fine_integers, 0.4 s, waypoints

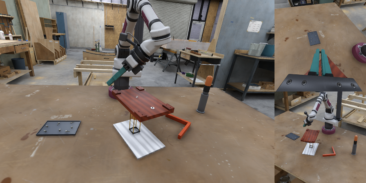R 379 -63 224, -27 -64 -73, -92 39 0, 6. Camera 910 -54 407, -91 16 -38, 15 99 7
37871,-6284,22404,13537,-20490,5462,599

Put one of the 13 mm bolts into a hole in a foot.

37644,2750,24165,14225,-15960,8966,25
